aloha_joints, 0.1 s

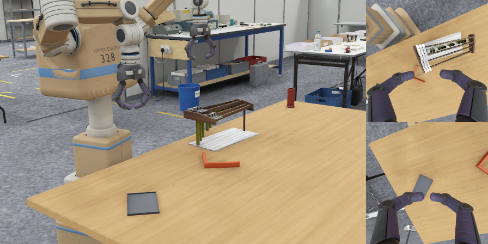R joints 119 45 -106 117 -85 20 106, 346 -301 278, -1 0 -100, 58 82 -1, 10, tips 0 -14 130, 0 13 131. L joints 141 29 -120 112 -71 39 44, 353 236 361, 0 0 -100, 57 82 0, 48, tips 0 33 130, 0 -32 131. Torso joints 534. Base. Camera 1116 -1538 640, -42 87 -27, 90 43 -3
[2.469, 0.498, -2.099, 1.953, -1.235, 0.678, 0.764, 0.38, 0.000, 0.033, 0.130, 0.000, -0.032, 0.131, 2.086, 0.781, -1.856, 2.050, -1.481, 0.345, 1.847, 0.08, 0.000, -0.014, 0.130, 0.000, 0.013, 0.131, 0.534, 0.000, 0.000, 0.000]

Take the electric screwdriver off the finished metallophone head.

done
